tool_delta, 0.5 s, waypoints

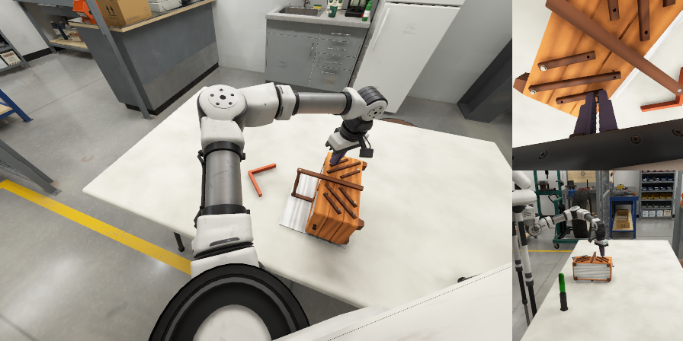R 270 478 460, -4 100 9, -92 0 -39, 6. Base. Head -16 49. Camera 658, 0 76 65, 100 0 0

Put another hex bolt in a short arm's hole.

R507501502500460501498 B500500500 E500500
